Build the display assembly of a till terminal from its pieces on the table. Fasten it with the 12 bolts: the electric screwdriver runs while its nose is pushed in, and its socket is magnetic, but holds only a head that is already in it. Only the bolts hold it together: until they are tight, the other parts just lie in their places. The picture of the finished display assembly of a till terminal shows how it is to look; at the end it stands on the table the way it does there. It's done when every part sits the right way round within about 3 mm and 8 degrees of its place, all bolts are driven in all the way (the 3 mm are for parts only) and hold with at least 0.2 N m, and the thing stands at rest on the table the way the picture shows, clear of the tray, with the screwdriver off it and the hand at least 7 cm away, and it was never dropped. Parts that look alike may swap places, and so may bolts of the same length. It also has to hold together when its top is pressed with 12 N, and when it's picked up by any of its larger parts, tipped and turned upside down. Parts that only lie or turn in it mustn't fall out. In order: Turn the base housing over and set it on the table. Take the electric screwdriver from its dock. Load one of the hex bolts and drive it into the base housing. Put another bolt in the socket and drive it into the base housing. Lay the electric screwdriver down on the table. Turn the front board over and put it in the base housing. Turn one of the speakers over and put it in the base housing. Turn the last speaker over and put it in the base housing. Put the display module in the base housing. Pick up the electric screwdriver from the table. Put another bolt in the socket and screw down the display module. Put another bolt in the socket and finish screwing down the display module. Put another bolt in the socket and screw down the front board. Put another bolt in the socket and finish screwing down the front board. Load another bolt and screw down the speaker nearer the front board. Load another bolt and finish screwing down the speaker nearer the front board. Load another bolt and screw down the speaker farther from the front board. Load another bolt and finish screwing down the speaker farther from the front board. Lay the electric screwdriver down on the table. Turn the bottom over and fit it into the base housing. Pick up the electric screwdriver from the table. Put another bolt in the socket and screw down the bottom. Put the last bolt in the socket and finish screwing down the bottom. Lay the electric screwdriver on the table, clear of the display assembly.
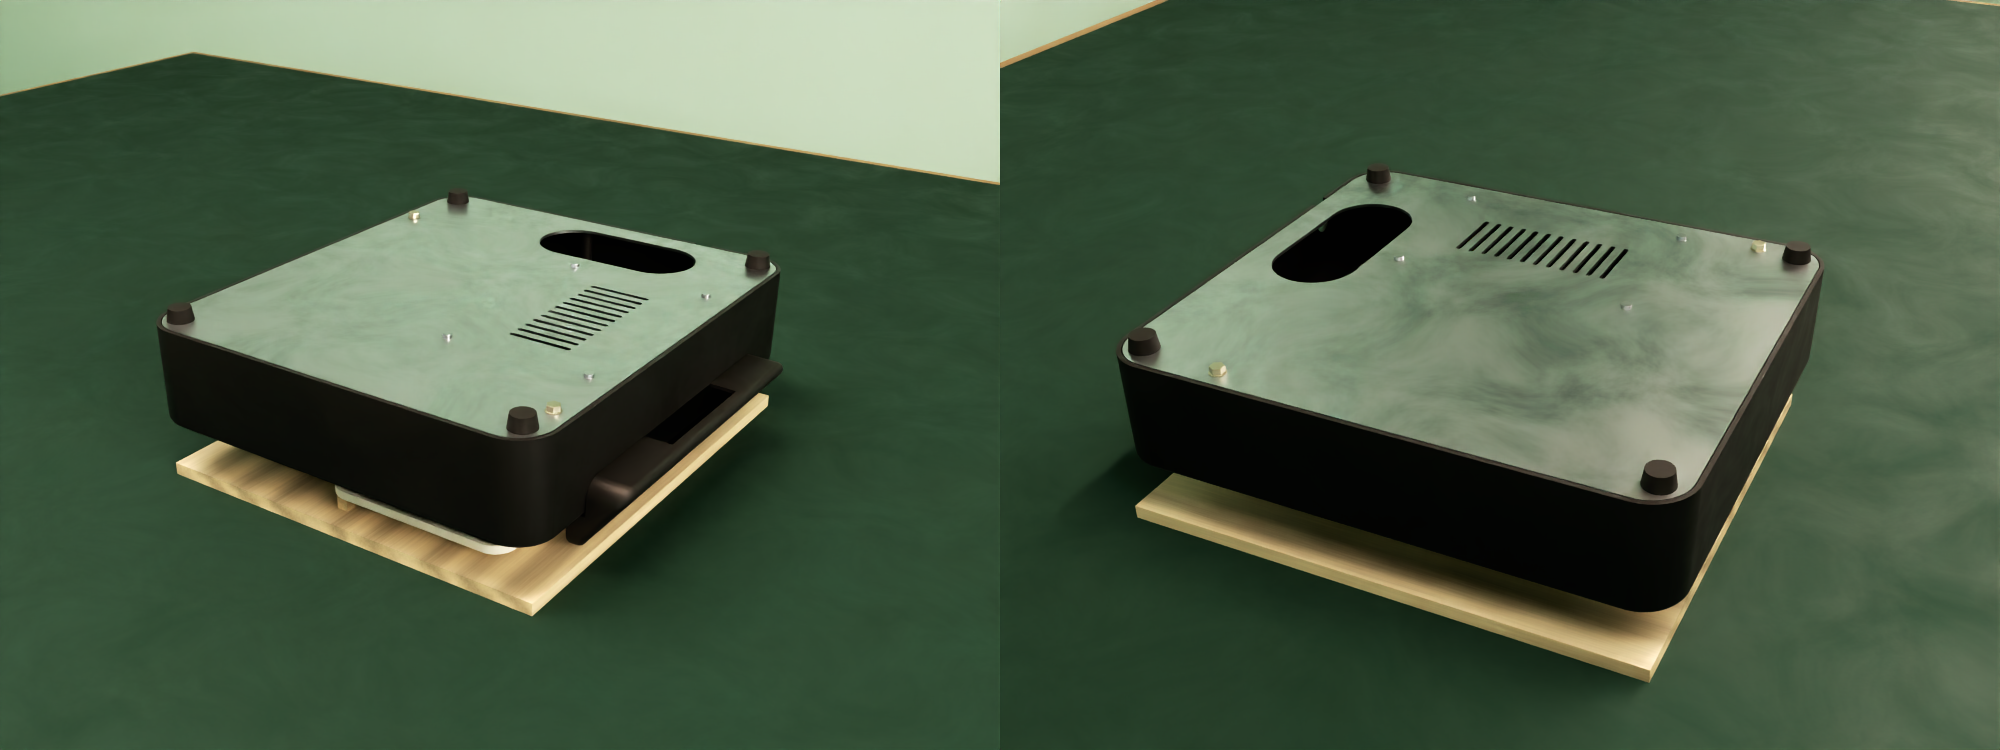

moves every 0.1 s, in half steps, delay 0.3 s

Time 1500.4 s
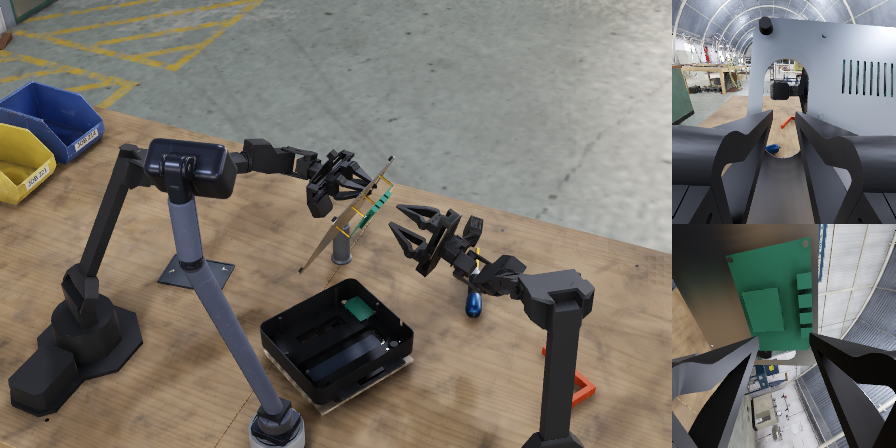C540 R528756565425471559527405488046 L513760589584500445445496417020

R589606491476454397500 L501516416532526541500
R588606507481466388500 L500518418536522540500
R586606525486478382500 L500518418540516538500
R584604543494490381500 L502520418543510537500
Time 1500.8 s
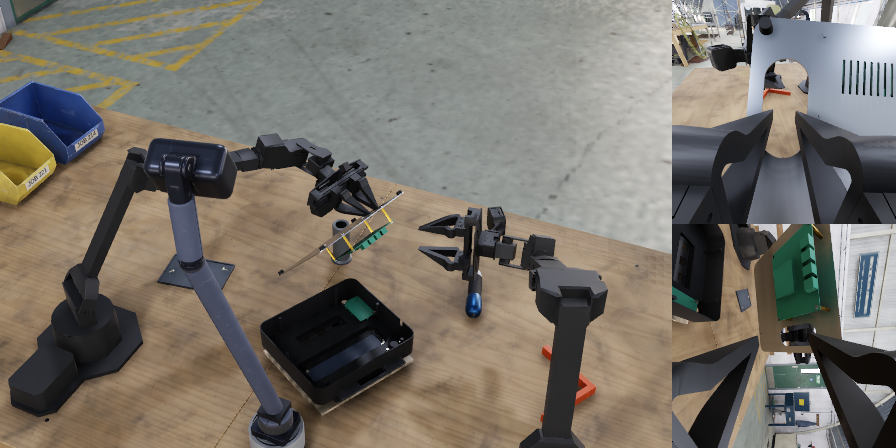C540 R539768560406507533493400503046 L513767577567527431430495429020

R578600558504502382500 L503510416547504531500
R573592570514508385500 L501488416550498523500
R567580575521512396500 L502482422551496517500
R559564574525514408500 L507494430547494515500
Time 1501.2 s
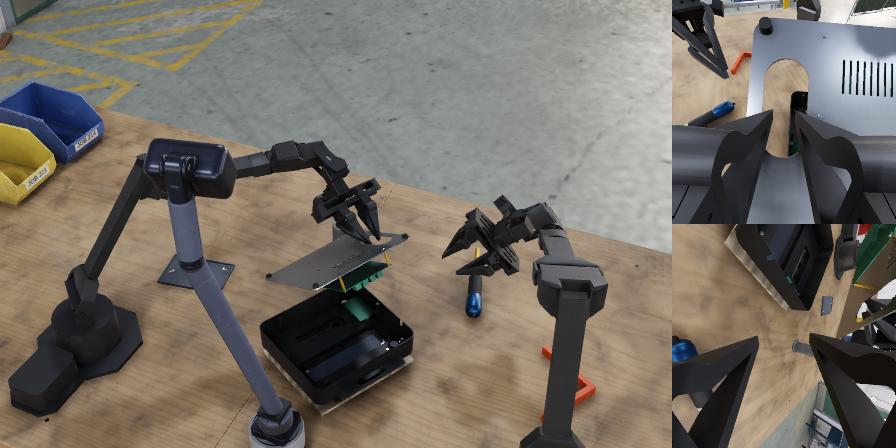C540 R553787562426566514435425512046 L513776564549557434423494437020

R548556565526512426500 L508504444539494512500
R535556550522508446500 L506514462527492507500
R523554532516502465500 L504520480516492504500
R514548518 L505520494
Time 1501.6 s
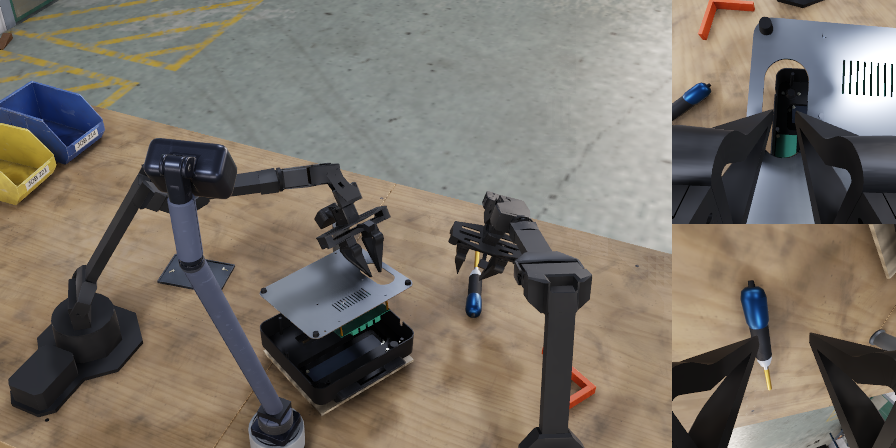C540 R564804572477595521405473516046 L512785551535581453422498438020

R507532509505500490500 L504512500
L504498500
hold
hold
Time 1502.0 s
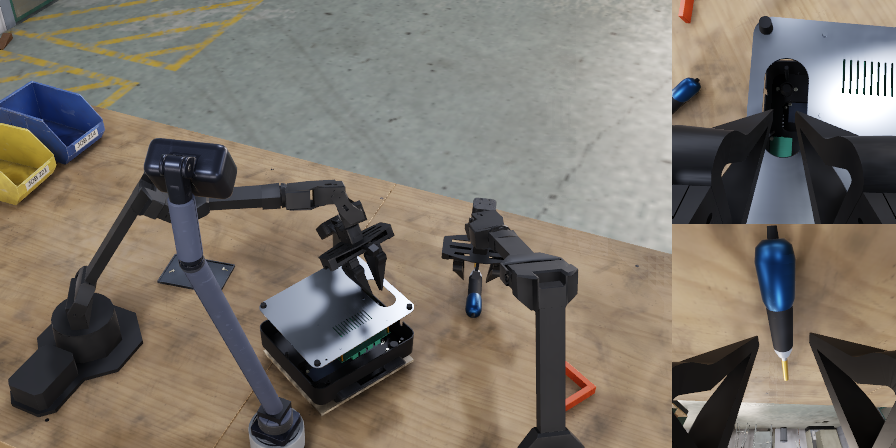C540 R569813577501596529402495518046 L513791546531588465422503438020

hold
hold
hold
hold
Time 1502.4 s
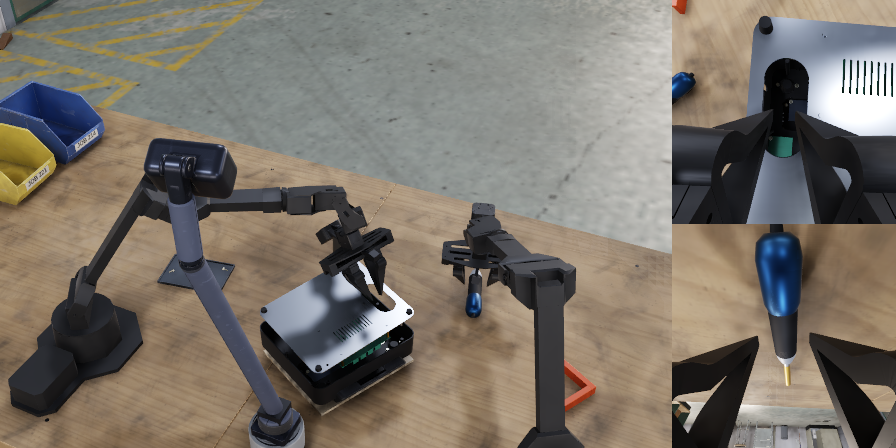C540 R569816578503595530402497518046 L513794546531589465422502437020

hold
hold
hold
hold
hold
hold
hold
hold
hold
hold
hold
hold
hold
hold
hold
hold
hold
L504474498496496496500
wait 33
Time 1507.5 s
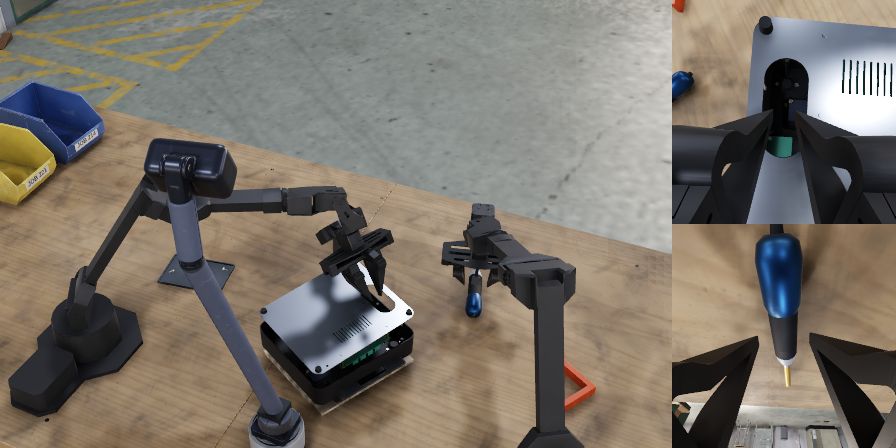C540 R569816578503596529402497518046 L512794546530589465422502437020

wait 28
L506480499
L506498501496494496500
L508512503
L508520505496492496500
L508512505
L506502503
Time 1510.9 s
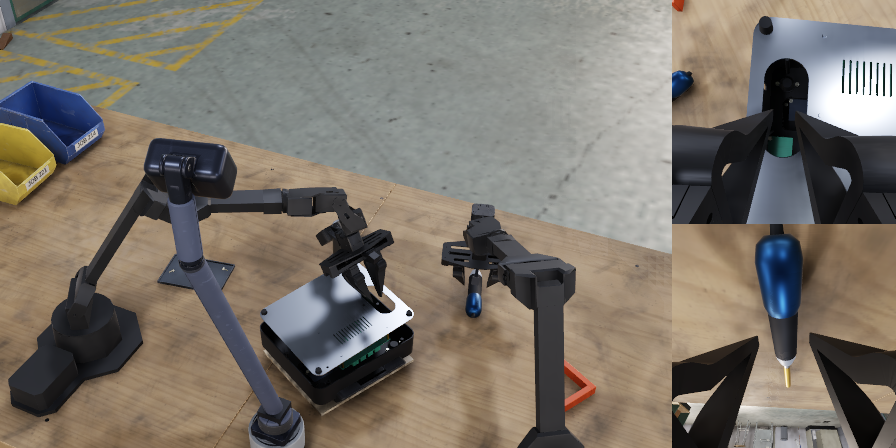C540 R569816578503596529402497518046 L513796546531589465423502437020

L506494501
L506492499
L506490499
L506488499498496496500
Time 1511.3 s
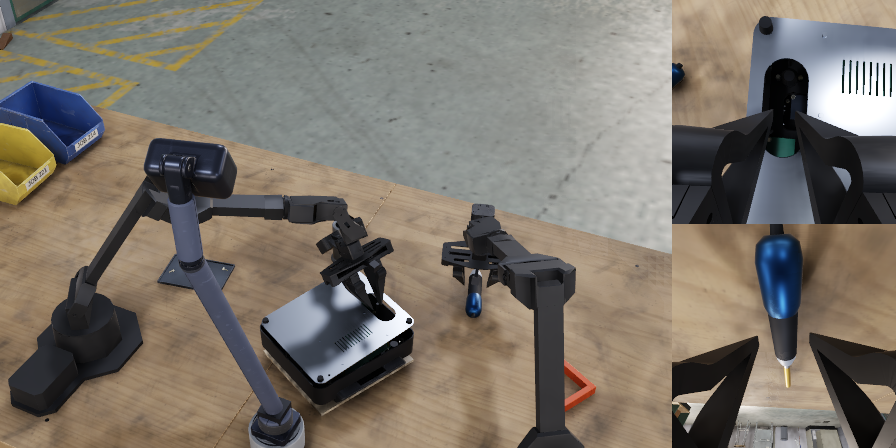C540 R569816578503596529402497518046 L513801547531589466423502436020

L505470494499498492500
L503448488499498488500
L502438482499500486500
L502432478
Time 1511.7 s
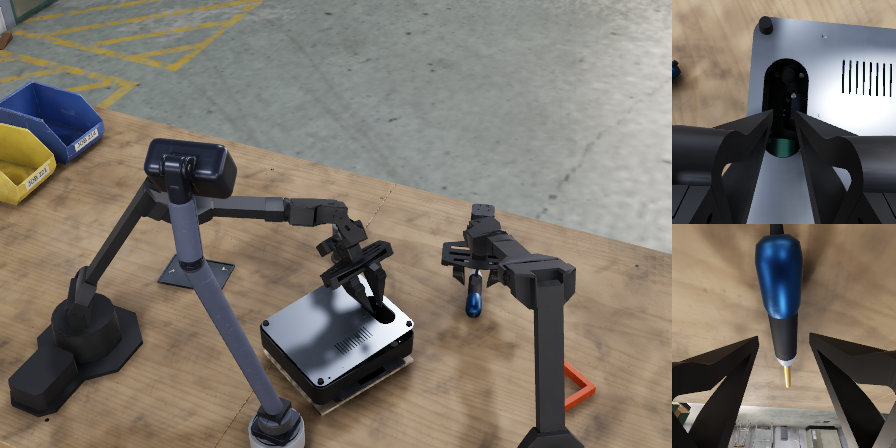C540 R569816578503596529402497518046 L513803547531589466423502436020

L502434476
L502436480499502488500
L503454486497500494500
L505476488494500499500
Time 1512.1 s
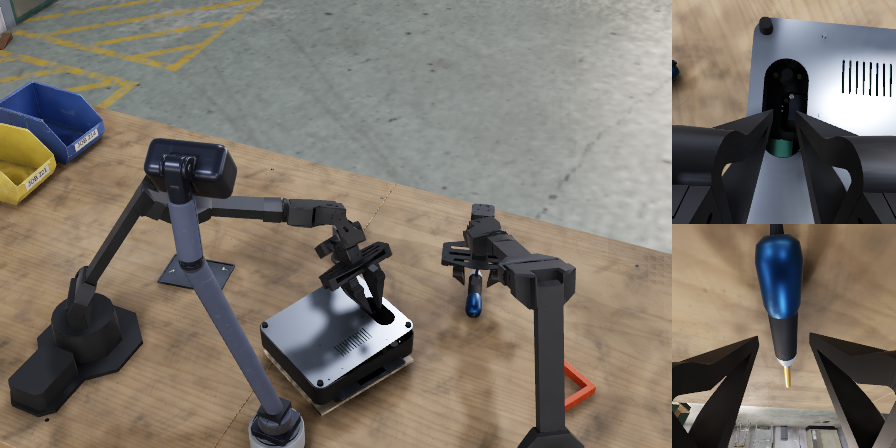C540 R569816578503596529402497518046 L512803546532588466424503436020

L507490491492500501500
L509496491492500503500
L509496491492500503500
L509494491494502501500
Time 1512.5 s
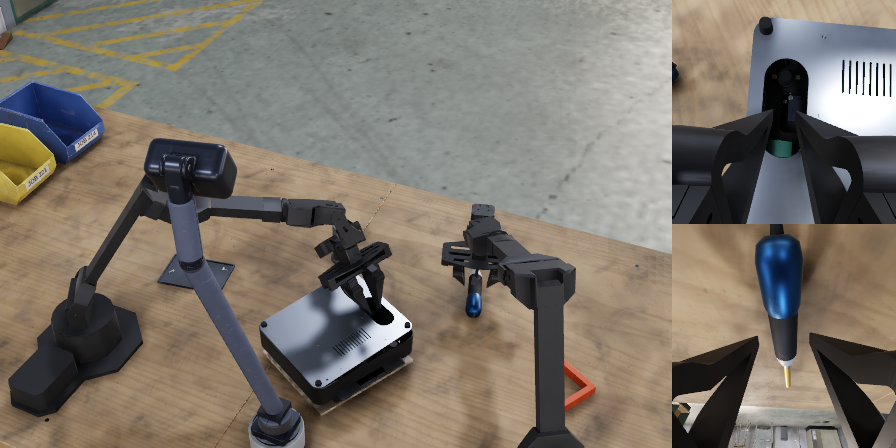C540 R569816578503596529402497518046 L512803546531589466423502436020

L507494491496502502500
L507494491496502502500
L507492487
L510490481
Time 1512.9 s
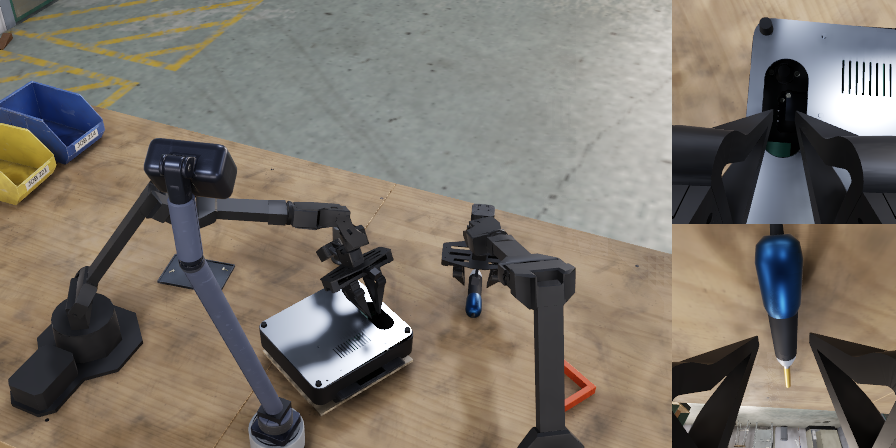C540 R569817578503596529402497518046 L512806546527589462423496436020

L511486475498500498500
L513484471
L513484469
L511480467
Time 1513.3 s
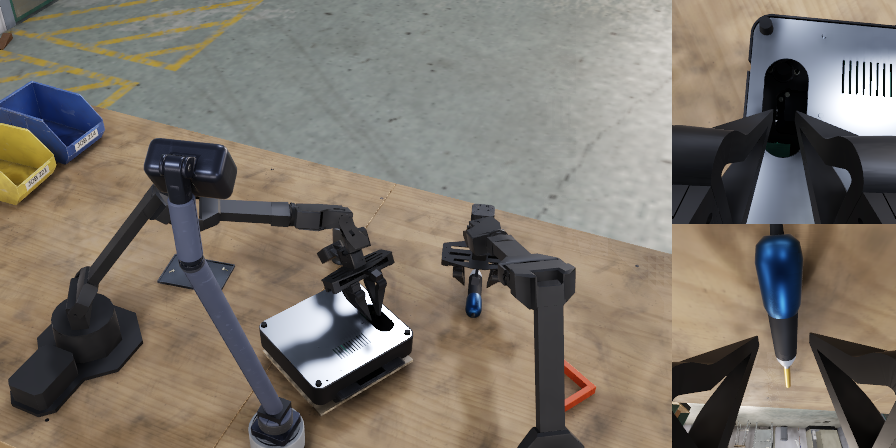C540 R569817578503596529402497518046 L512807546525588461423493436020

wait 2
L509474475499500494500
L505462486501502492500
L506466497
L508478505
L509482509501500494500
L509484509
hold
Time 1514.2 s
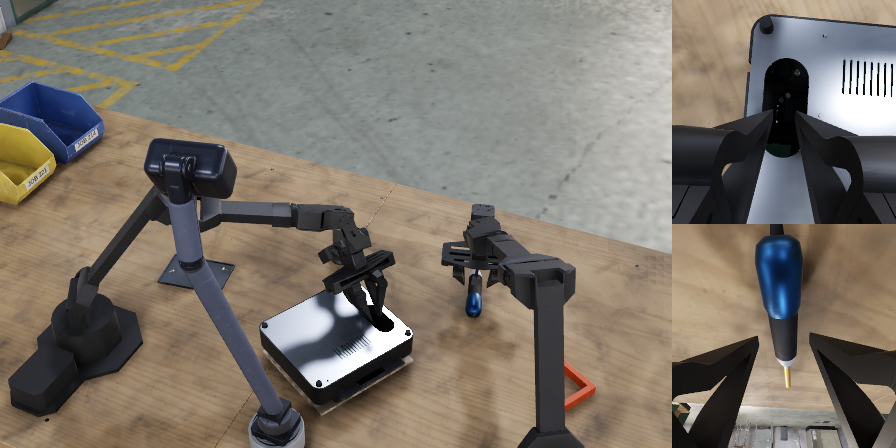C540 R569817577503596529402497518046 L512807546525589461423493436020

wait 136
L507484507
L505484507500500496490
L503484506500500496490
L503484506500500496490
L504484504500500496497
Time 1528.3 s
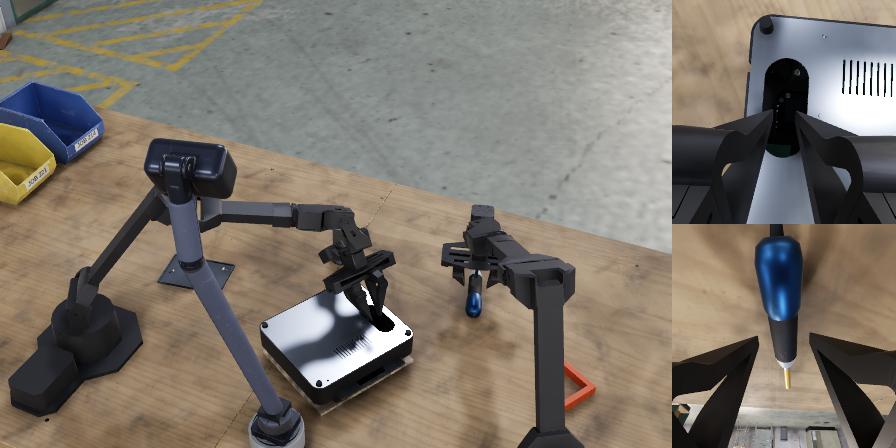C540 R569817577503596529402497518046 L512807546525589461423493436020

L504482502
L503454506501500494500
L501420512501500490500
L492400521503502488500
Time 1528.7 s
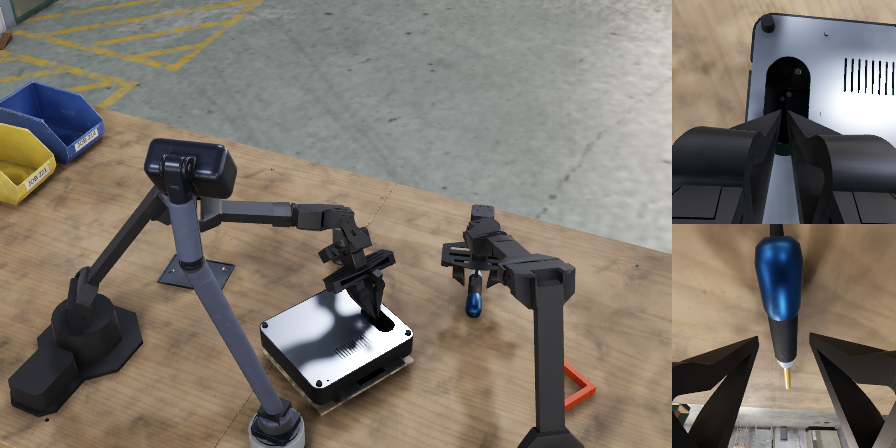C540 R569817577503596529402497518046 L512807547525589461423493436005

L483392528505506486504
L472400533510514483500
L460420536516526482500
L450438537520534482500
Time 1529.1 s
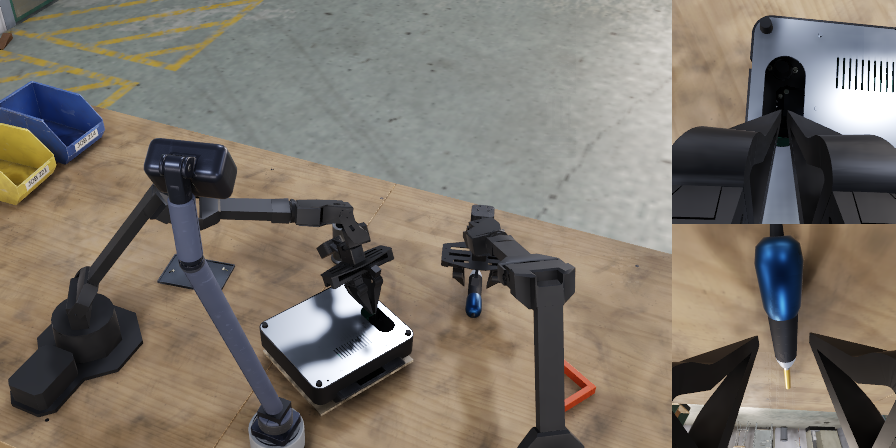C540 R569817577503596529402497518046 L511804548524589461423493437006

L444446540524540480500
L437450542526546479500
L431452547528550479500
L418454558532562477500
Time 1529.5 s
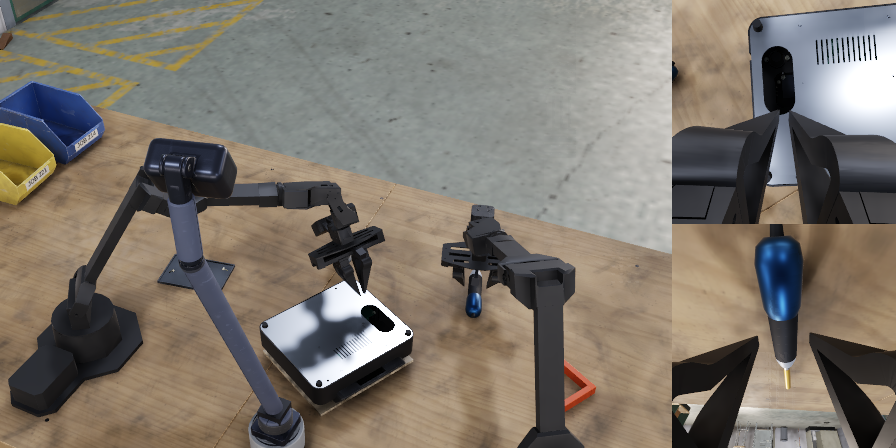C540 R569817577503596529402497518046 L505797553524590464414503450009

L405458569539574476500
L394466576541584476500
L388476577540588480500
L388486577540592484500
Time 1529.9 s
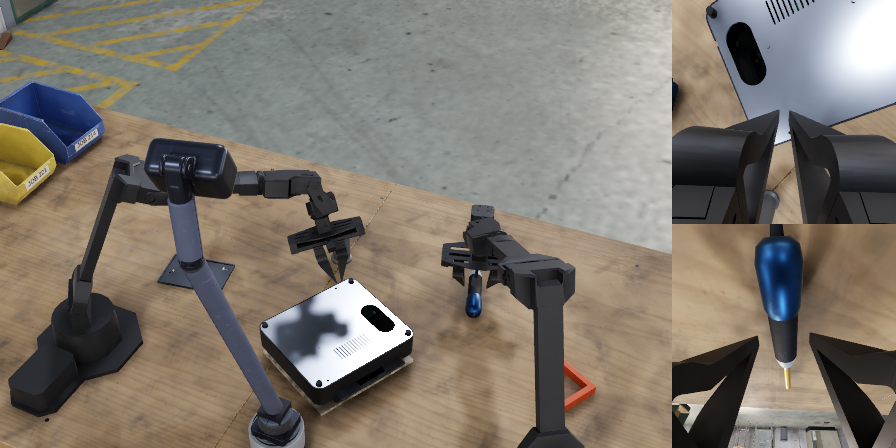C540 R569817577503596529402497518046 L493795561521593471403516482009

L388496577537594488500
L388504575535594490500
L386514573531594493500
L388522571529592495500
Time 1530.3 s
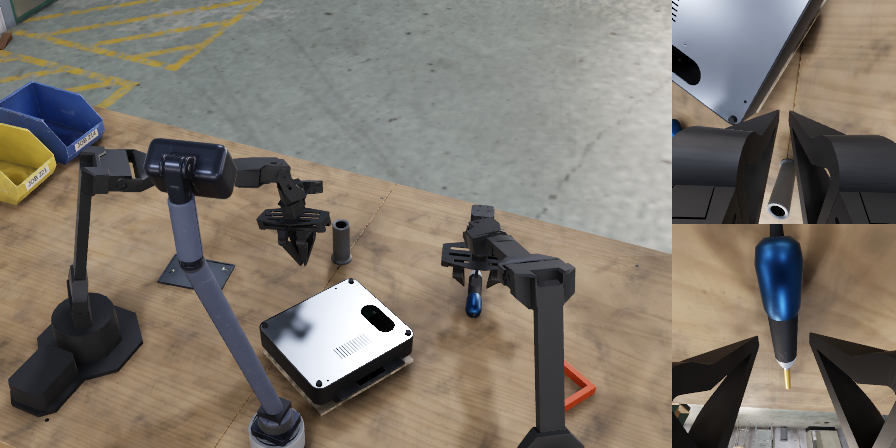C540 R569817577503596529402497518046 L475795573517597481411523539009

L392532571526592497500
L396540572522592498500
L398544570520590502500
L405548565516582504500
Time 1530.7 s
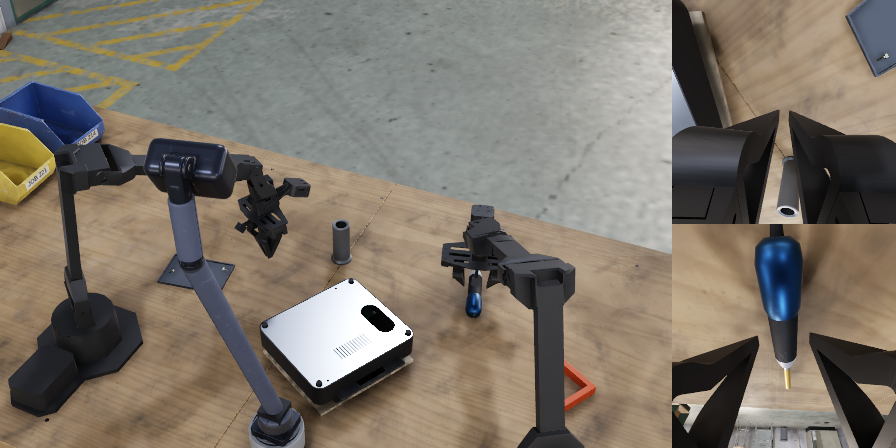C540 R569817577503596529402497518046 L457800585510599489447515584009

L416554558512574505500
L433552545510558505500
L450552535508542503500
L470548521504526502500
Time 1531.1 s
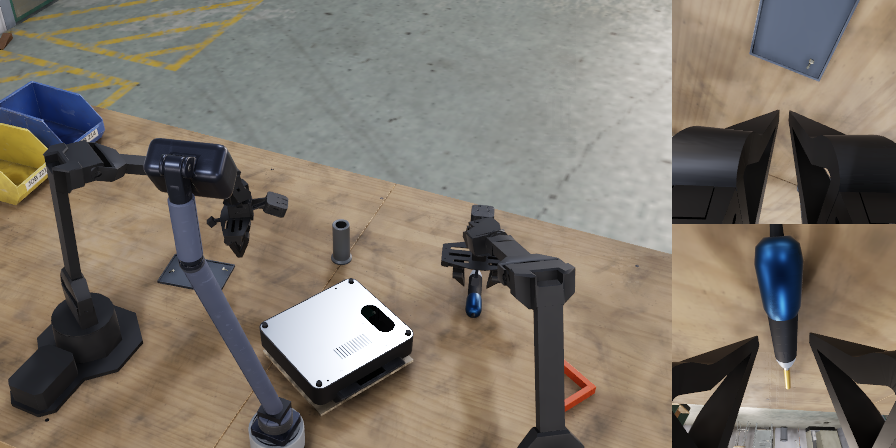C540 R569817577503596529402497518046 L441810596503600494497506600009

L485540513
L495526508
L500514504
hold
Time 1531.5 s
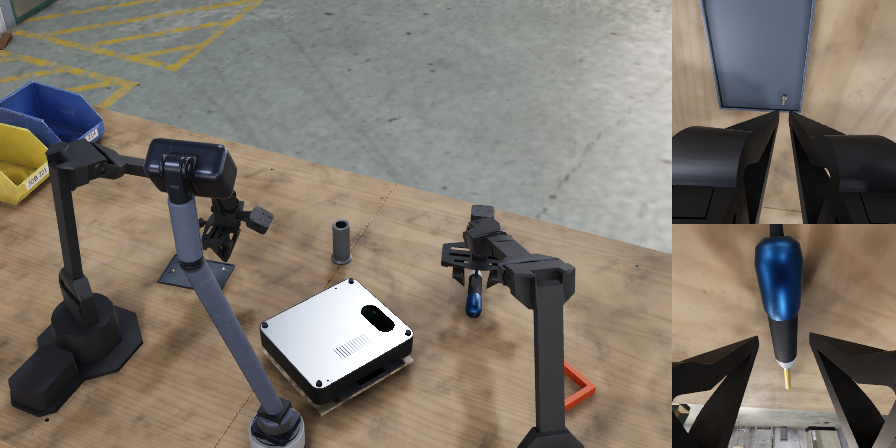C540 R569817577503596529402497518046 L433818601500600497521503598009

hold
hold
hold
hold
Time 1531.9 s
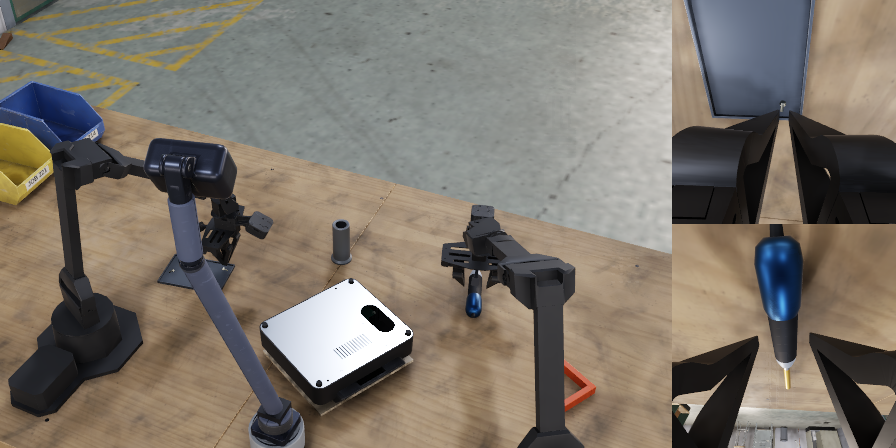C540 R569817577503596529402497518046 L433821601500600497522503597009

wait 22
R499490506
R499508506
R500524504
R502536502502502500500
R502534504
R502526504
R502516504
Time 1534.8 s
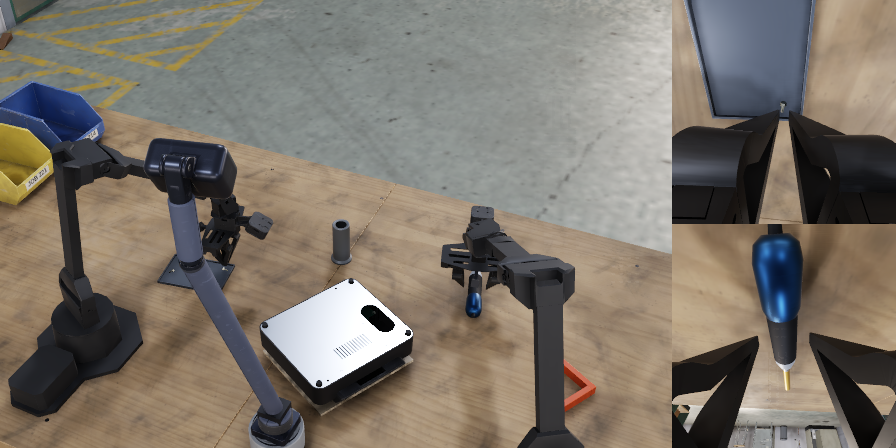C540 R569819578503595530402497518046 L433821601500600497522503597009

hold
R502498504
hold
hold
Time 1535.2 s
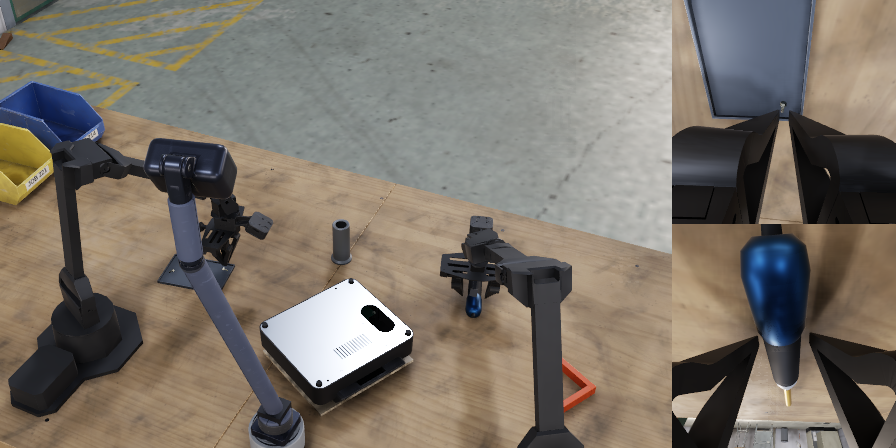C540 R569825577503596529402497519046 L433821601500600497522503597009

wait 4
R502492504502500500460
R502492504502500500460
R502492504502500500460
R502492504502500500464
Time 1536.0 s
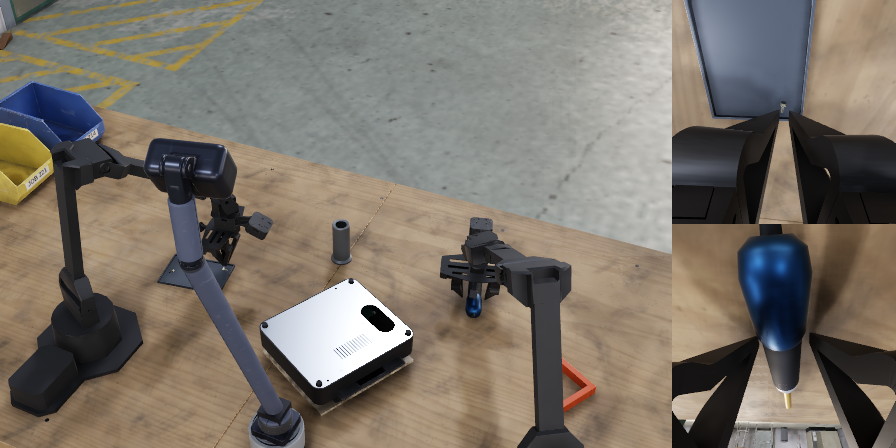C540 R569825577503596529402497519046 L433821601500600497522503597009

hold
hold
hold
hold
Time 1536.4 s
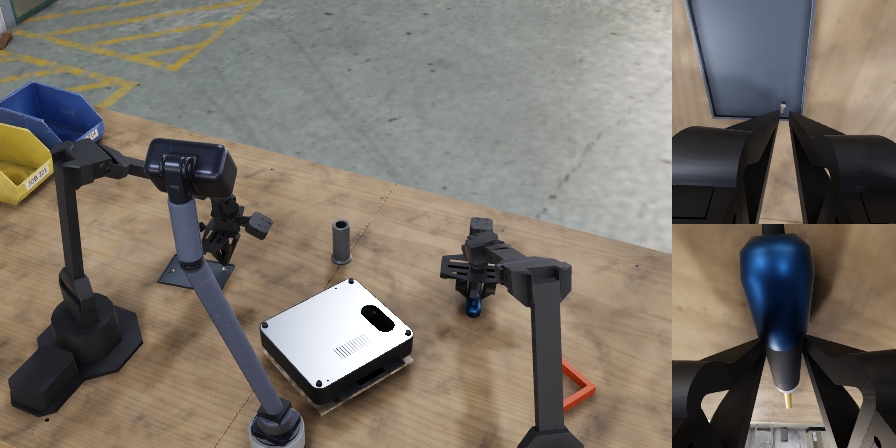C540 R569825577503596529402497519029 L432821601499600497522503597009

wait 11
R500488504
R499458510508500501500
R498420516512500501500
R494390517514502505500
R488364519515506508500
R478356522514514518500
R466362517511524527500
R450362515510538543500
R436354512508550555500
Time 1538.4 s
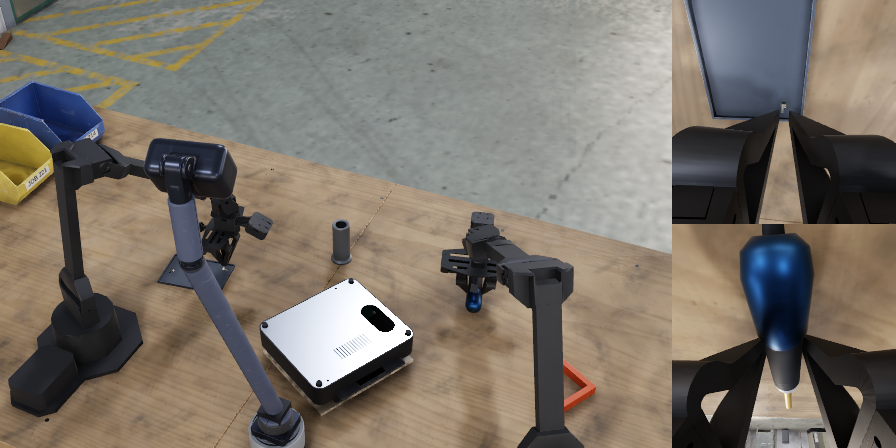C540 R569819577502596529402496520029 L432821601499600497522503597009

R425340510507560565500
R415330507505564573500
R411324503500564576500
R408318499496560580500
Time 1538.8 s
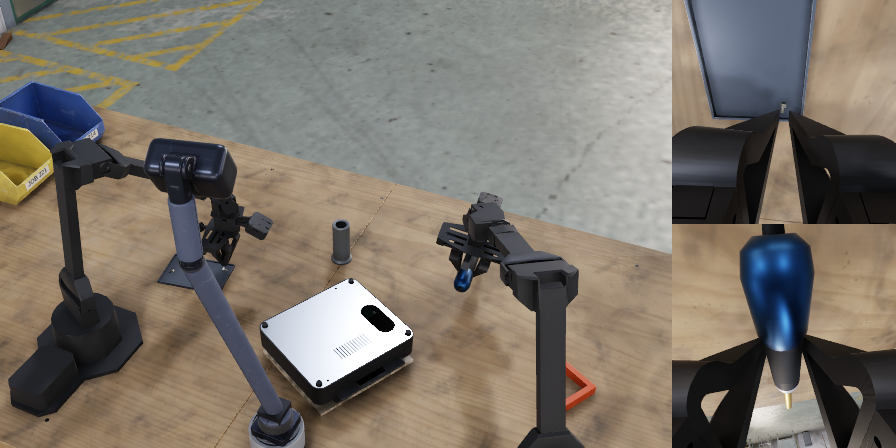C540 R562806578489595528410478539029 L432821601499600497522503597009

R406316496492554582500
R406316494488550581500
R406316492484546581500
R407316488480540582500
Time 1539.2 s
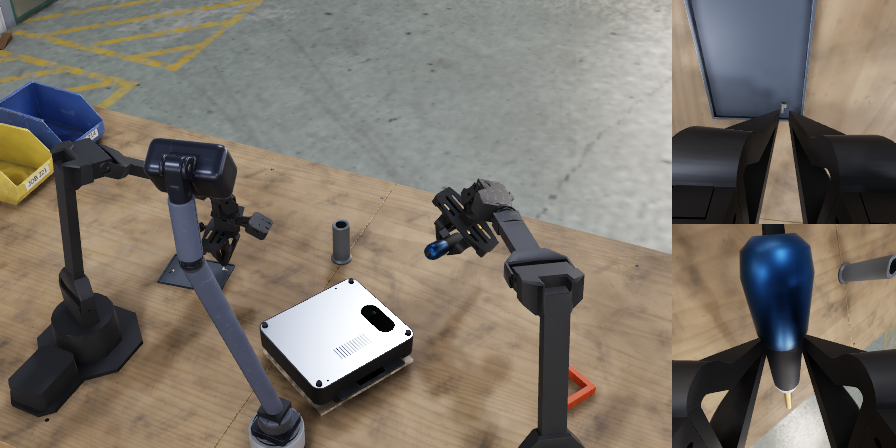C540 R549788578464588532446453570029 L432821601499600497522503597009

R406328490474534582500
R406340492470530581500
R412346491466524579500
R419354488466518577500
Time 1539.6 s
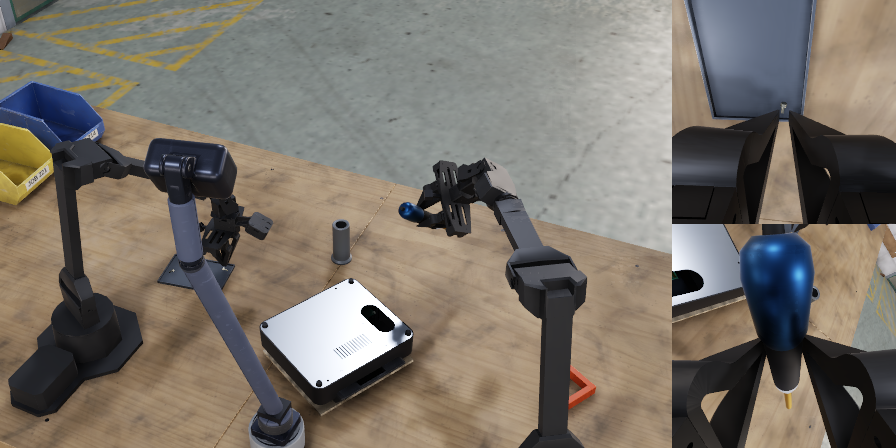C540 R535768578439572534493453588029 L432821601499600497522503597009

R431370489471514569500
R443386490478512558500
R461410492488508541500
R475434489495506528500
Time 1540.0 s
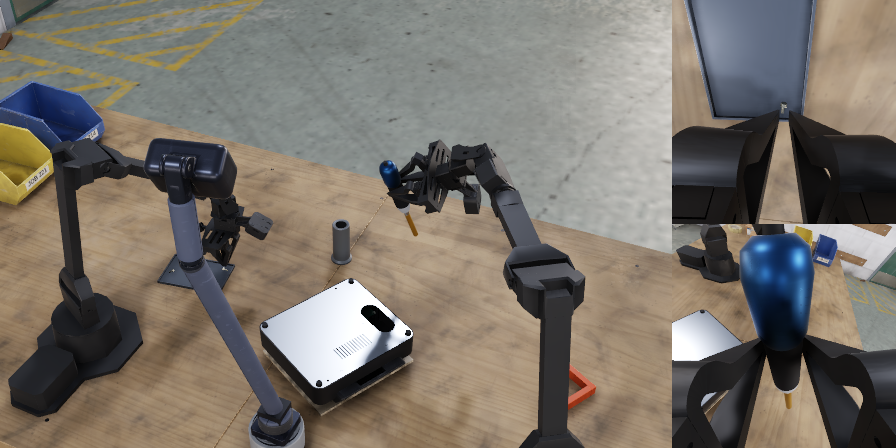C540 R521748577419548533525478594029 L432821601499600497522503597009

R487450489
hold
hold
hold
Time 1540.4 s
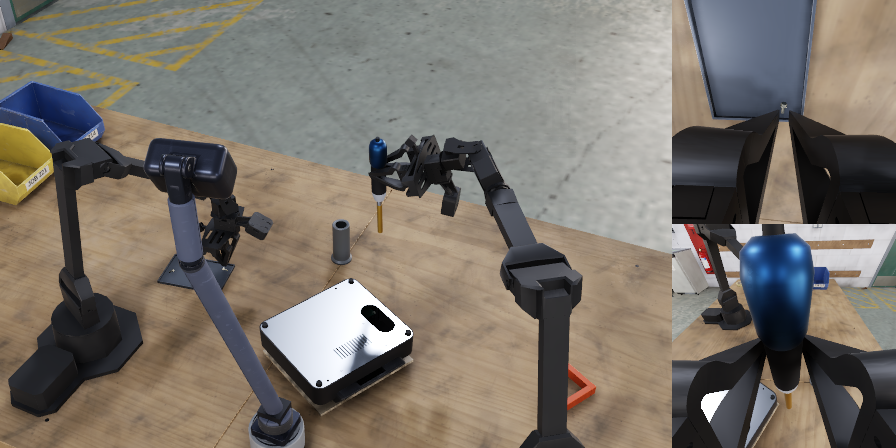C540 R514738576411532532533498594029 L432821601499600497522503597009

hold
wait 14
L502498504502500498503
L496504504502508498500
L489512505502514498500
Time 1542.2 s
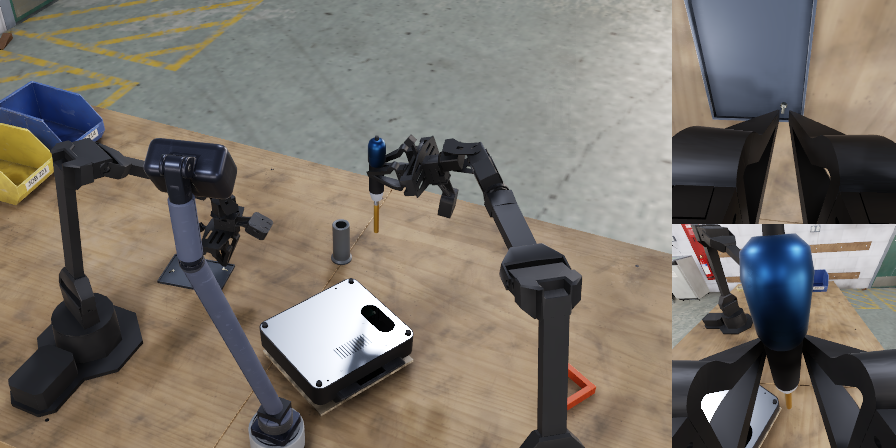C540 R514738576411530533534499594029 L432821601499600497522504597009

L487518505502514498500
L489518505502510498500
L493516505
L496514504
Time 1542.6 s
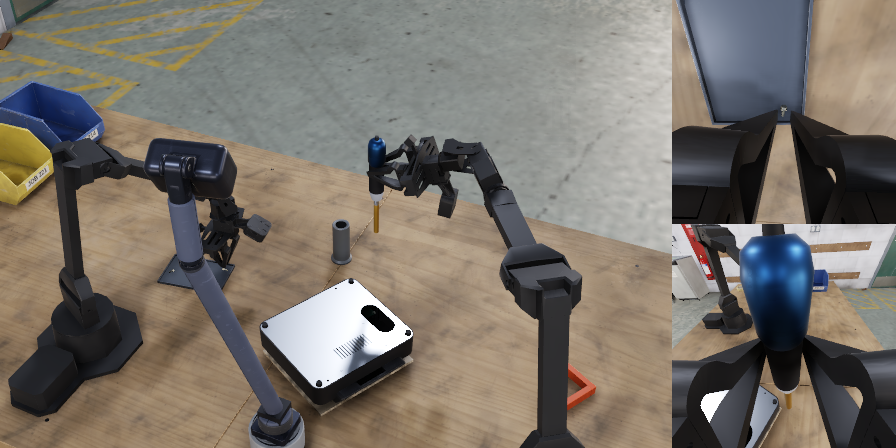C540 R514738576411530533534499594029 L432822601500600497527503596012

hold
hold
hold
hold
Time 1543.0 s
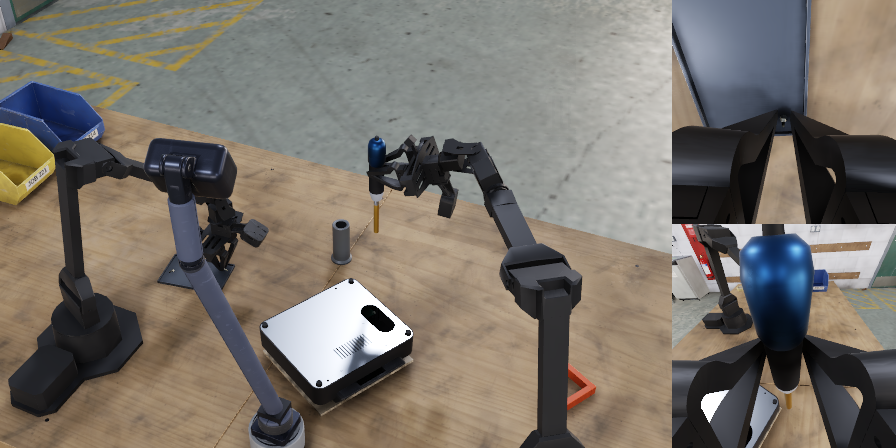C540 R514738576411530533534499594029 L431825602500600497530502595012

hold
hold
L500500502500500500497
hold
L500500504500500498497
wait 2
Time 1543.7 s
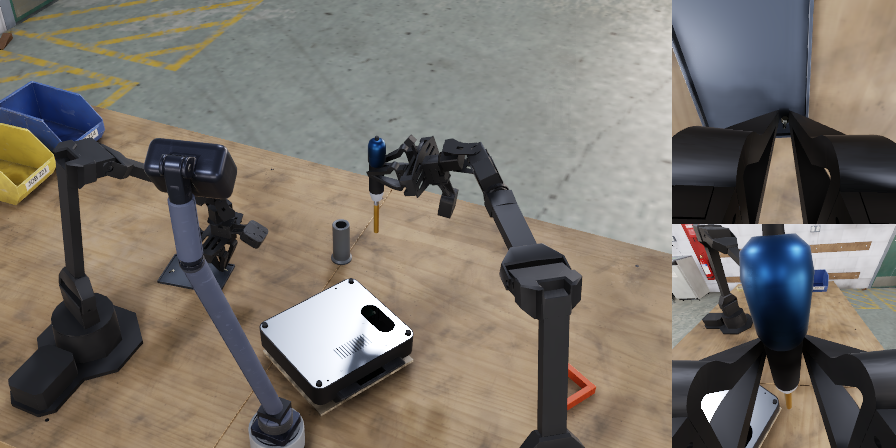C540 R514738576411530533534499594029 L430826601500600497530503595008

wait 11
L499498506
L497492506502500498500
L491484505504500496500
L487484505505500494500
L485484505
L491484505
L498484504504500496506
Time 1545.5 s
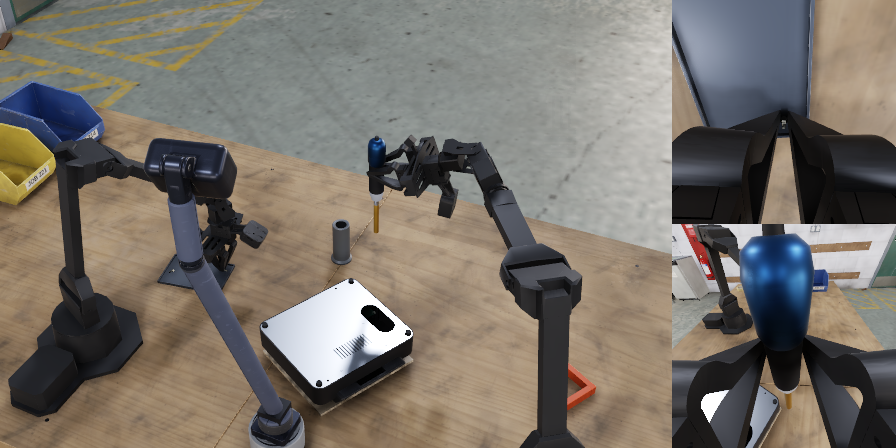C540 R514738576411530533534499594029 L430826601500600497530503595006

hold
L504484504
L508472505
L511460507505500494497
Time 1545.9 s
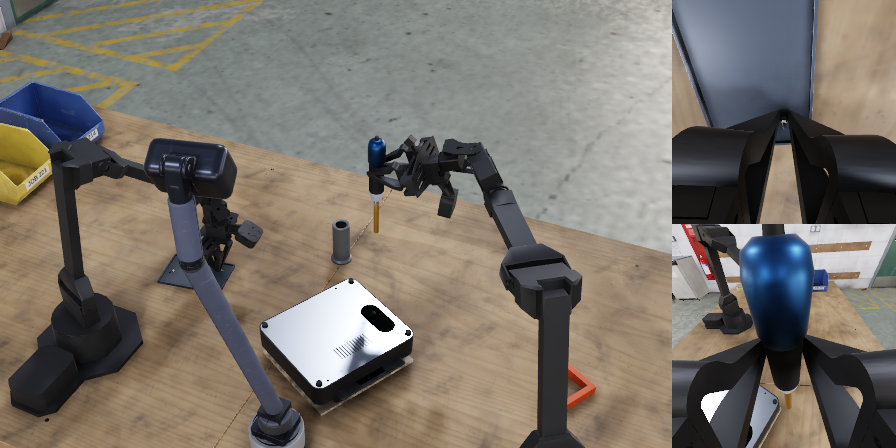C540 R514738576411530533534499594029 L428825601500600497531503595012

L519456506
L527460507
L528468505505500494500
hold
